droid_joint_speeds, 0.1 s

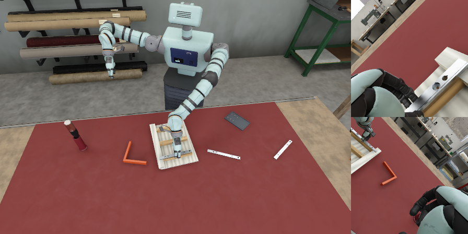R joints 40 105 -8 117 122 -75 39, 471 -339 292, 0 0 -100, 94 34 0, 17, tips 14 18 91, 14 61 91, 5 36 62. L joints 106 23 -123 49 99 -58 111, 720 126 41, 4 -2 -100, -85 -52 -3, 12, tips 13 -29 103, 19 -53 105, 5 -53 104. Torso joints 178. Base. Camera 1255 276 981, -64 -19 -75, -29 96 1

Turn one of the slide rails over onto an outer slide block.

[0.01, -0.01, -0.01, 0.00, 0.00, -0.01, 0.00, 0.78, 0.000, 0.000, 0.000, 0.000, 0.000, 0.000, 0.000, 0.000, 0.000, 0.00, 0.00, 0.00, -0.01, 0.00, 0.00, -0.01, 0.83, 0.000, 0.000, 0.000, 0.000, 0.000, 0.000, 0.000, 0.000, 0.000, 0.000, 0.000, 0.000, 0.00]
